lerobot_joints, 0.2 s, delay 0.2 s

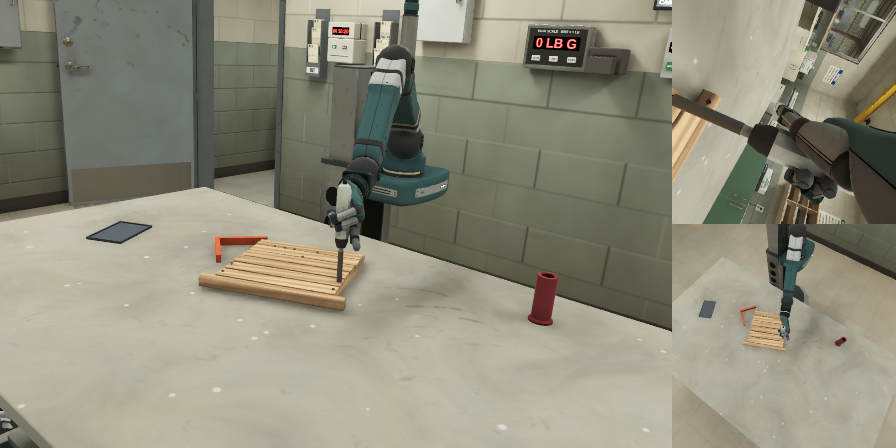R joints 69 42 96 -35 -72, 296 -705 149, -27 -90 -35, 94 -33 12, 0, tips 65 96 79, 21 32 68, 4 34 60. Torso joints 508. Base. Camera 977 -1580 501, -57 77 -29, 79 60 6
{"j1.pos": 69.4, "j2.pos": 41.9, "j3.pos": 95.5, "j4.pos": -35.5, "j5.pos": -72.0, "grip.pos": 0, "thumb_x.pos": 64.7, "thumb_y.pos": 95.7, "thumb_z.pos": 78.8, "index_x.pos": 21.3, "index_y.pos": 32.0, "index_z.pos": 68.0, "middle_x.pos": 4.1, "middle_y.pos": 33.5, "middle_z.pos": 59.9, "t1.pos": 507.7, "forward.pos": 0.0, "left.pos": 0.0, "turn_left.pos": 0.0}

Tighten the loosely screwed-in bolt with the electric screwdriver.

{"j1.pos": 69.4, "j2.pos": 42.5, "j3.pos": 95.7, "j4.pos": -36.3, "j5.pos": -72.5, "grip.pos": 0, "thumb_x.pos": 64.2, "thumb_y.pos": 95.4, "thumb_z.pos": 79.5, "index_x.pos": 22.1, "index_y.pos": 34.0, "index_z.pos": 63.0, "middle_x.pos": 4.9, "middle_y.pos": 38.4, "middle_z.pos": 54.3, "t1.pos": 507.4, "forward.pos": 0.0, "left.pos": 0.0, "turn_left.pos": 0.0}
